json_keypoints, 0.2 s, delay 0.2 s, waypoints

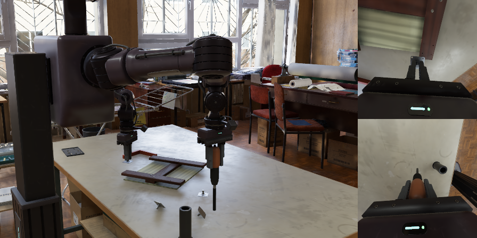R 398 -278 239, 1 -1 -100, -100 -4 -1, 34. L 394 361 91, 0 0 -100, -84 -55 0, 9. Base. Camera -374 -1238 651, 54 82 -21, 83 -55 0
{"right": {"points": [396.9, -277.3, 358.7, 425.3, -277.4, 239.0, 370.8, -279.4, 238.5]}, "left": {"points": [393.9, 361.5, 210.6, 382.2, 353.4, 90.6, 406.0, 369.1, 90.6]}, "base": [0.0, 0.0, 0.000]}

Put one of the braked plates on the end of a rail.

{"right": {"points": [396.3, -277.0, 359.7, 407.4, -277.6, 239.8, 387.4, -278.3, 239.6]}, "left": {"points": [385.2, 332.6, 205.5, 376.8, 326.7, 85.5, 393.9, 337.0, 85.5]}, "base": [-0.1, -0.4, 0.000]}
